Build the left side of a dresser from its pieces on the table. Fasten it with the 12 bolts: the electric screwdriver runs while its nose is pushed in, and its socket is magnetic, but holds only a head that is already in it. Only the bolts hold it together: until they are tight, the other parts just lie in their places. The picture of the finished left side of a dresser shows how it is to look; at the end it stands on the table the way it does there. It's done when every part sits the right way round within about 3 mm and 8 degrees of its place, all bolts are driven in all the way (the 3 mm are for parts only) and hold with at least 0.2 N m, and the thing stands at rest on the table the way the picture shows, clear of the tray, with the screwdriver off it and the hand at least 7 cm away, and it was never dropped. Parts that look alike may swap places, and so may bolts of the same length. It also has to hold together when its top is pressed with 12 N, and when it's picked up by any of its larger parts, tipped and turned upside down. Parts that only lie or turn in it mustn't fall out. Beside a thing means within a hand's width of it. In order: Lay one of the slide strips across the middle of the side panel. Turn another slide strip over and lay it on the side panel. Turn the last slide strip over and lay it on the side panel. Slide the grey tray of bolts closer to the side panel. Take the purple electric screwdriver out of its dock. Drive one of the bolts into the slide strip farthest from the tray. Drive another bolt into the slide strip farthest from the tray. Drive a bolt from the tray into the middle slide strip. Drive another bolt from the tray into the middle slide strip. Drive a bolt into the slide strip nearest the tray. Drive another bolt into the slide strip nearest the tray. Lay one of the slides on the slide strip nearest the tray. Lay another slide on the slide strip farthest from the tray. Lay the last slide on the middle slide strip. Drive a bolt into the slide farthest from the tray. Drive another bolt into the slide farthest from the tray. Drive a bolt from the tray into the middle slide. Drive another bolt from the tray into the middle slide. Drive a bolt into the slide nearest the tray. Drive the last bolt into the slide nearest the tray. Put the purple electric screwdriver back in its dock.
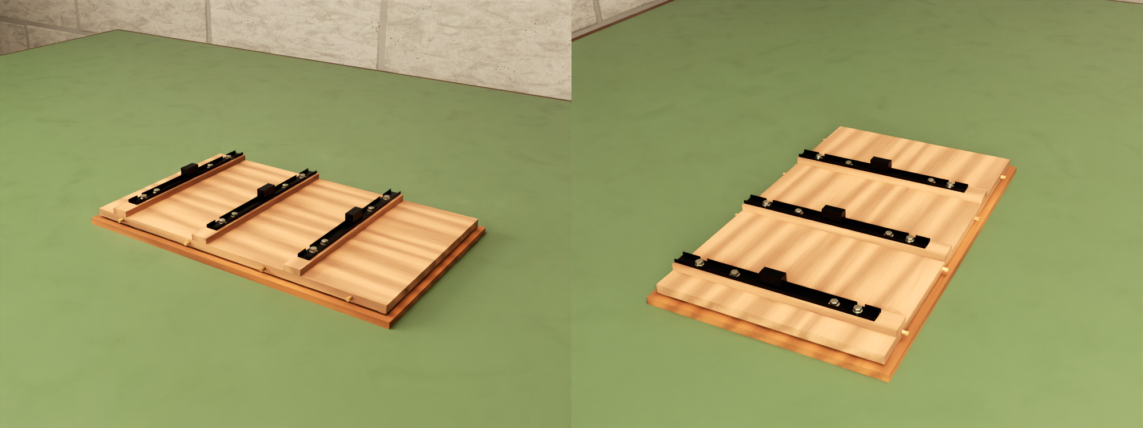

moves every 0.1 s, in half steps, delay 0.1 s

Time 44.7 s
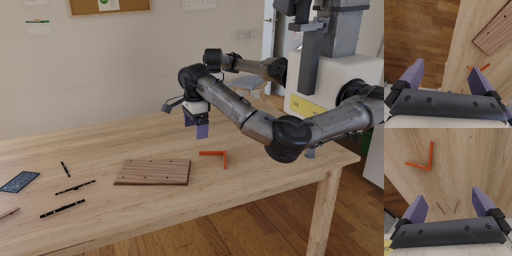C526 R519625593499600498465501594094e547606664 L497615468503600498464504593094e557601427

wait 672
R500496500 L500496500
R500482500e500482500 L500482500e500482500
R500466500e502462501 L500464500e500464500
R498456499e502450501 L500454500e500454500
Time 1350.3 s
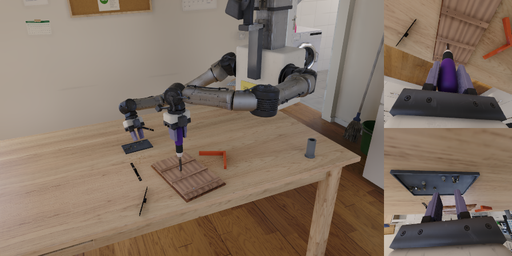C526 R418686599529588462578502563028e464654672 L476644513498600495579504562035e557601502

hold
hold
hold
hold
hold
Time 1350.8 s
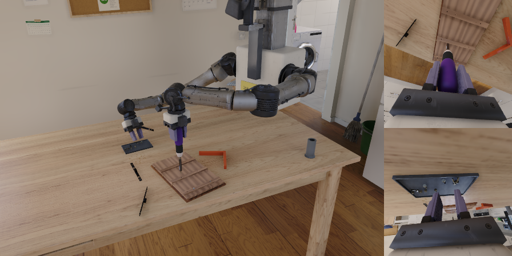C526 R417686600530587461579500562028e464654672 L476644513499600495579504562035e557601502

hold
hold
hold
hold
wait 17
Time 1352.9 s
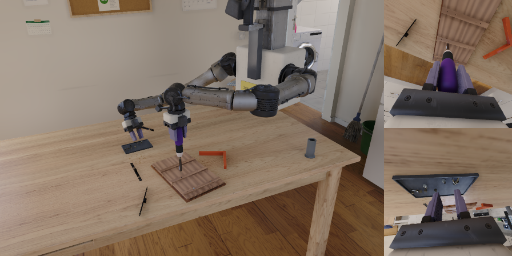C526 R417686600530587461579500562028e464654672 L476644513499600495579504562035e557601502

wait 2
L500502500
L500504500
L499506502
L499508502
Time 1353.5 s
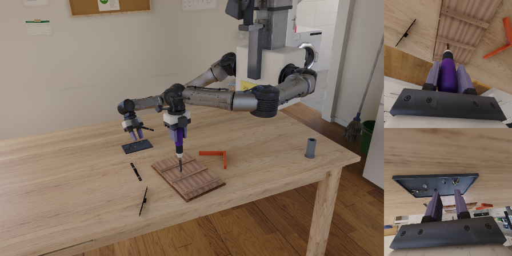C526 R417686600530587461579500562028e464654672 L476646513498600495579504562035e557602502

L499508502
L500508503
L499508502
L500508500
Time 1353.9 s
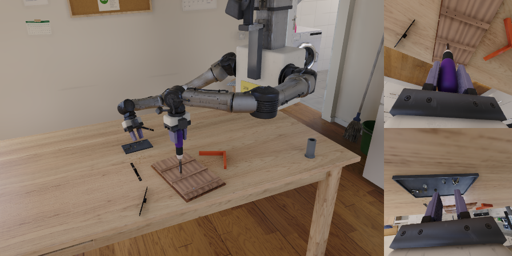C526 R417686600530587461579500562028e464654672 L476648514499600495579504562035e557603502

L500506500
L500506500
L498506499
L498506499
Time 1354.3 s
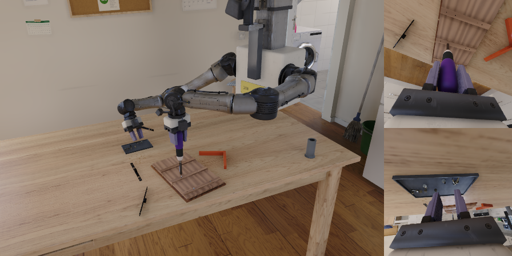C526 R417686600530587461579500562028e464654672 L476650514499600495579504562035e557604502

L500506500
L500506500
L500506500
L501506498
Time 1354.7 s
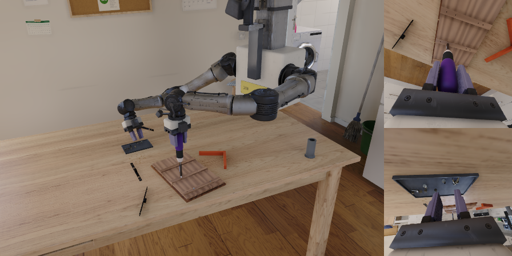C526 R417686600530587461579500562028e464654672 L476651514499600495579504562035e557605502

L501504498
L498502499
hold
hold
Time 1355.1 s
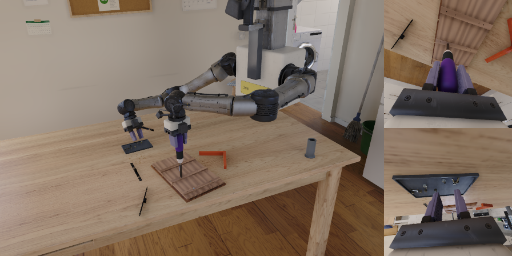C526 R417686600530587461579500562028e464654672 L476652514499600495579504562035e557605502

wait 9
L500504500
hold
L500506500
L500506500
L500508500
hold
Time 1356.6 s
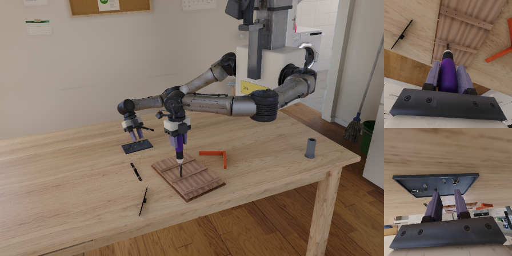C526 R417686600530587461579500562028e464654672 L476652514499600495579504562035e557606502

hold
L500506500
hold
hold
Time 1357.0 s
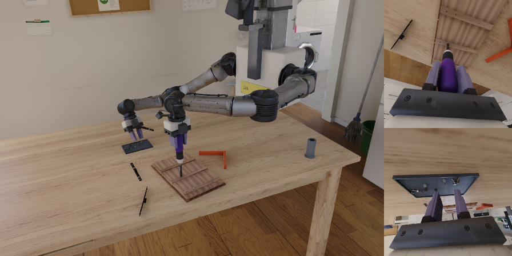C526 R417686600530587461579500562028e464654672 L476653514499600495579504562035e557606502

hold
hold
L500506500e500542500
Re496494502 L500508500
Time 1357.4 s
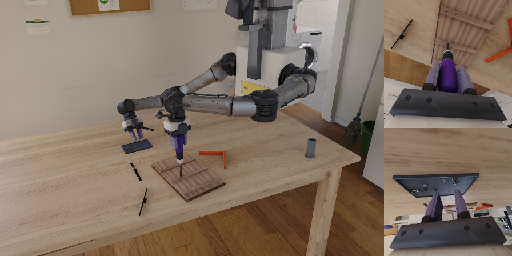C526 R417686600530587461579500562028e464655672 L476652514499600495579504562035e557608502

Le501522498
Re500488500
hold
L502506501
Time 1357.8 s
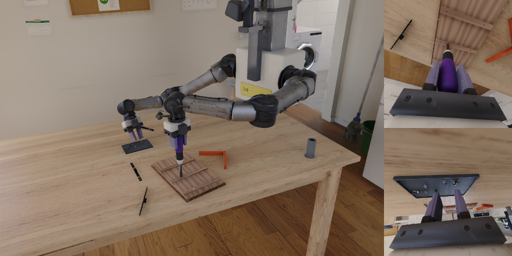C526 R417686600530587461579500562028e464653672 L476652514499600495579504562035e557609502

L500512500
hold
hold
L500506500500500500500
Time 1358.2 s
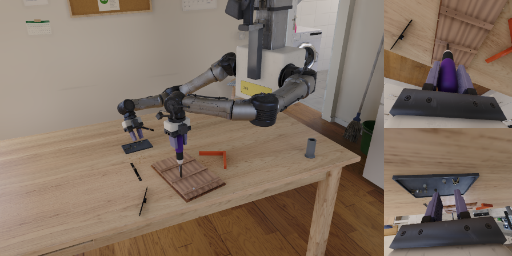C526 R417686600530587461579500562028e464653672 L476653514499600495579504562035e557610502

hold
hold
hold
hold
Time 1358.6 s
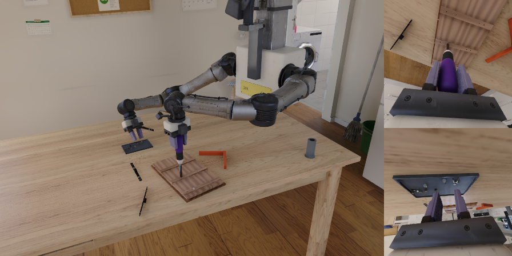C526 R417686600530587461579500562028e464653672 L476653514499600496579503562035e557610502

hold
R500502500500500500480
L502508501
R500506500
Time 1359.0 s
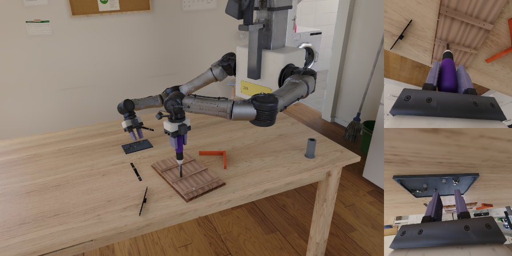C526 R417686600530587461579500562028e464653672 L476653514499600496579504562035e557610502

R498510499
R498512499
R500508497 L500508500
R500508500
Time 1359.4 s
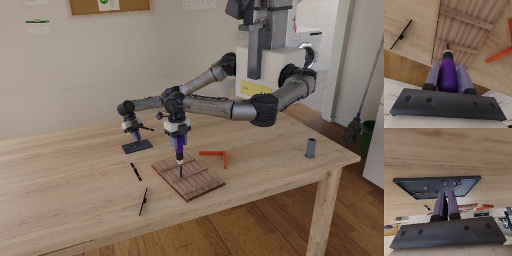C526 R417688599530587461579500562006e464654671 L476653514499600496579504562035e557610502

R500510500
R502512501
R502512501 L502508501
R500512503
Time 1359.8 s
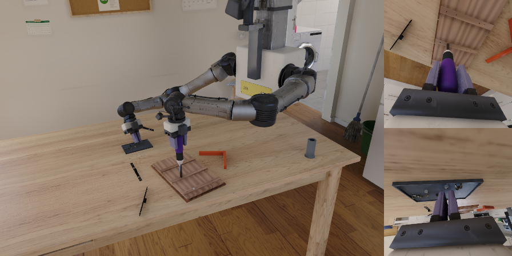C526 R417690599530587461579500562006e464654671 L476654514499600496579503562035e557610502

R500512503
R502510501
R502500501
hold
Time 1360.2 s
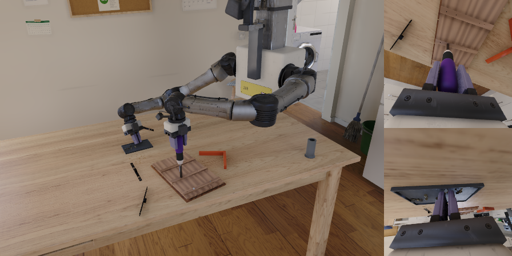C526 R416691599530587461579500562006e465655671 L476654514499600496579504562035e557610502

hold
hold
hold
hold
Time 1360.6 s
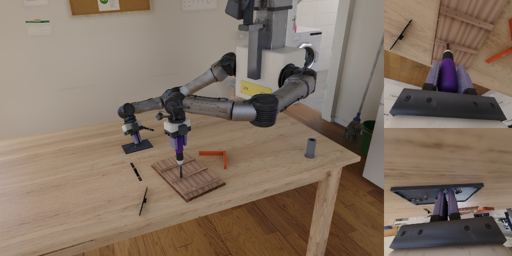C526 R417691600530587461579500562006e465655671 L476654514499600495579504562035e557610502

hold
hold
R500500500500500500497
hold
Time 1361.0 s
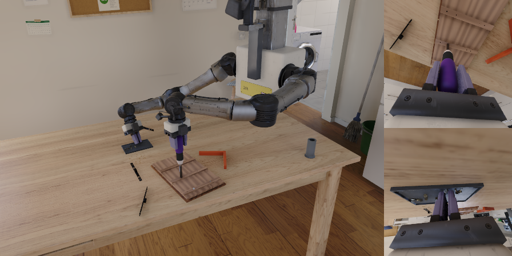C526 R417691600530587461579500562006e464655671 L476654514499600496578504562035e557610502

hold
R502500501500500500506
R502502501500500500506
R500502500500500500490
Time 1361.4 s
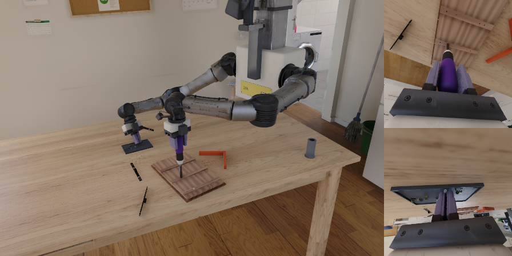C526 R417691600530587461579500562000e465655671 L476654514499600496579504562035e557610502

hold
L500508500
R502500501
R502496501 L502506501
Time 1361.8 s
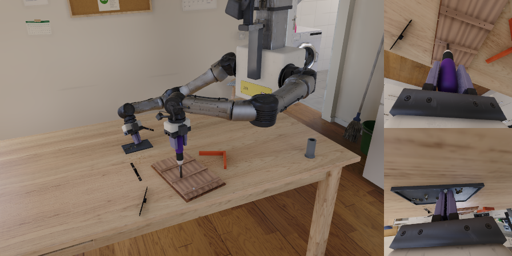C526 R416691599530587461579500562002e465655671 L476654514499600496579503562035e557610502

R502490501500500500506
R502482501
R502474501 L500508500
R499466502
